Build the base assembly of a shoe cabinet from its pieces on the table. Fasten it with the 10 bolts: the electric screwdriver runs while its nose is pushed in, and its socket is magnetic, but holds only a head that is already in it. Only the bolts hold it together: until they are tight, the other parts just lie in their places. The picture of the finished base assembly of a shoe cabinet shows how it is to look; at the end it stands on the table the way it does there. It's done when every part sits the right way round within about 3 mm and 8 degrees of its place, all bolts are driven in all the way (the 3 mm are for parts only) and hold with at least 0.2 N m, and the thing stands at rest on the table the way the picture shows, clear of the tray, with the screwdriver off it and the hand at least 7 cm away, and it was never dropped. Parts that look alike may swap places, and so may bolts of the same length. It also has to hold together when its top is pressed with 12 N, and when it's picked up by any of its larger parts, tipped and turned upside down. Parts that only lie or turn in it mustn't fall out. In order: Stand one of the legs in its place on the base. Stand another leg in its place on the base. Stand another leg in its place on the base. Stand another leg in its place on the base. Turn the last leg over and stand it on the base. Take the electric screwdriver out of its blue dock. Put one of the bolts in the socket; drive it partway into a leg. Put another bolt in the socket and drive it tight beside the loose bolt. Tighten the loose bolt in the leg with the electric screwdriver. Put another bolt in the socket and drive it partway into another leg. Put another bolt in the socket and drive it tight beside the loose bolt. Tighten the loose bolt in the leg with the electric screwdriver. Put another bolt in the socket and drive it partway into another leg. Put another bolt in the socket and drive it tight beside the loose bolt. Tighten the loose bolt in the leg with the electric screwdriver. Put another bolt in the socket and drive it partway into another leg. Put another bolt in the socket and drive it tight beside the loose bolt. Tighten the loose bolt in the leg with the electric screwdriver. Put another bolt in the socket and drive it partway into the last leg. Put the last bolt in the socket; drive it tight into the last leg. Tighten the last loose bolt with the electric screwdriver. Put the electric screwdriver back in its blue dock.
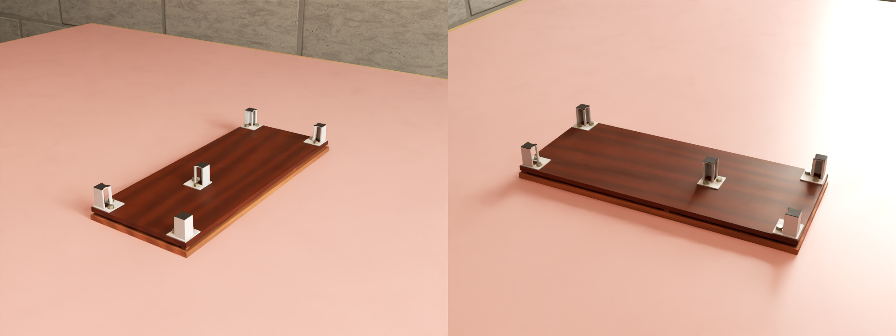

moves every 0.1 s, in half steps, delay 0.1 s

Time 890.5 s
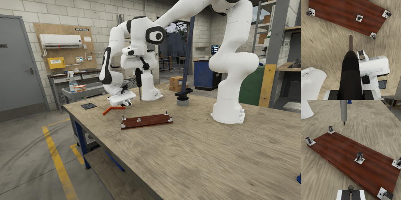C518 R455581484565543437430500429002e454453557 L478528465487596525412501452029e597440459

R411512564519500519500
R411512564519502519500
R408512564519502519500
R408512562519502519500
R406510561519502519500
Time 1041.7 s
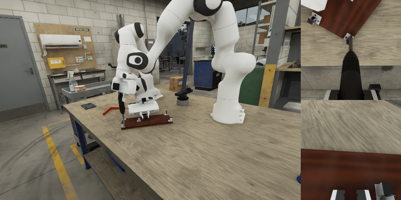C518 R484598460517555418402500480014e463463536 L453560441479596482566500424028e564452447

R501506503 L504466498
R502500504 L503454499
R500490507 L502454501
R498474511 L503462502
R492462516502502501503 L502472504
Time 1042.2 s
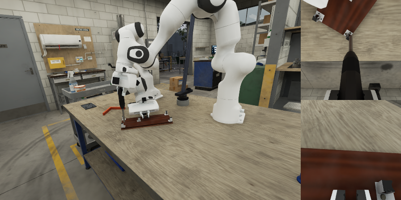C518 R484597461517555418402500480014e463462537 L454551441479596483565501424028e568449448

R480458527506504502500 L502486501
R458460535509506501500
R435470541513508501500 L500498500
R418482545515508503495
R406488546518510502500
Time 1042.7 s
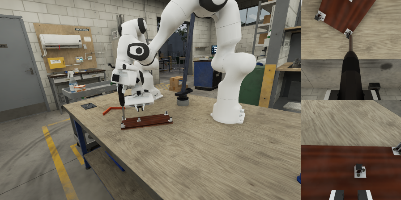C518 R471587471511563423401500486016e468451549 L454548441479596483566501425028e570448448

R397494548519512503500
R397496548519512503500
R399496549521512501500
R400498552521512501500
R399500556518510502500
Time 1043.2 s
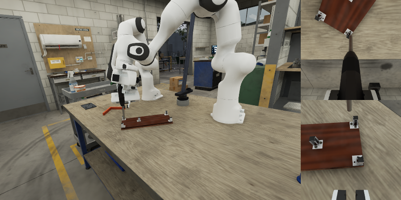C518 R448586482504574433400500495012e466449555 L454548441479596483566500424028e570448448

R400500559518510502500
R403498558518512502500
R405498558519512500500
R405498558519512500500
R404498560519512500500
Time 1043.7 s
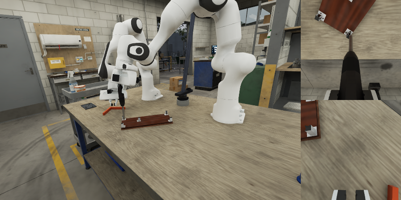C518 R420586499498585447400501505012e460449561 L454548441479596483566500424028e570448448

R405500562516510501500
R407504566516510501500
R409508570519512500500
R411508571519512500500
R413506575517512499500
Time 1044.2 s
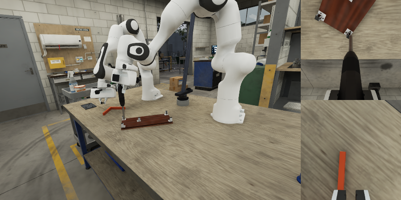C518 R396587516495592462401500514012e454450565 L454548441479596483566500424028e570448448

R415508576517512499500
R415510576518512498500
R418512575518510498500
R418512578518510498500
R420512579518512498500
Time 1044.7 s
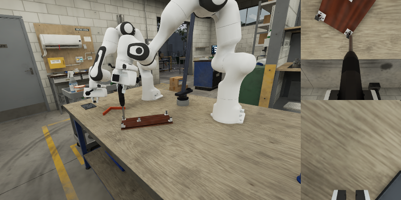C518 R377589534495597476403500523012e448453566 L454548441479596483566500424028e570448448

R423514581519512496500
R426516581519512496500
R429520580519512496500e459532493
R435522570517510496500
R444526557514508497500
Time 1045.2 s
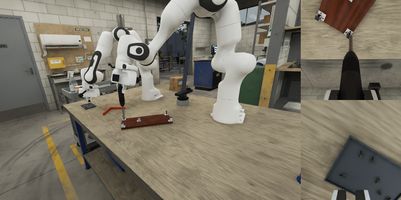C518 R355594556498600494406500534012e437461563 L454548441479596483566500424028e570448448

R459528538509506497500
R474528526507506497500
R487522513 L500498500
R498516503
R500508500
